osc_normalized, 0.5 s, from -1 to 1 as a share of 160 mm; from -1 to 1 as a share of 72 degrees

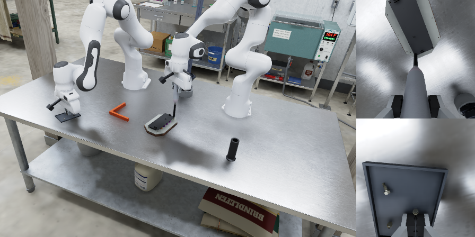R 563 -491 16, 1 0 -100, -34 -94 0, 2. L 344 54 207, 1 -1 -100, -57 -82 0, 32. Camera 1554 472 842, -80 -26 -54, -36 93 8

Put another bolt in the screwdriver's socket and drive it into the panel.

[0.000, 0.000, 0.000, 0.000, 0.000, 0.000, 1.00, 0.000, 0.000, 0.000, 0.000, 0.000, 0.000, 1.00]
